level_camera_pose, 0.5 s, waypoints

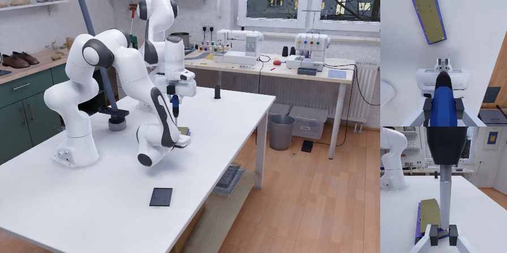R -85 724 1509, 43 0 90, 90 0 -43, 14. L -81 560 1513, -2 100 -2, 91 1 -42, 28. Camera 1587, -1 42 91, 100 2 0
R479681627543500590590500457014 L480640628498600498591501458028

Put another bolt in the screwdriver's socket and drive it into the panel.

R479681627543500590590500457000 L480640628498600498591501458000
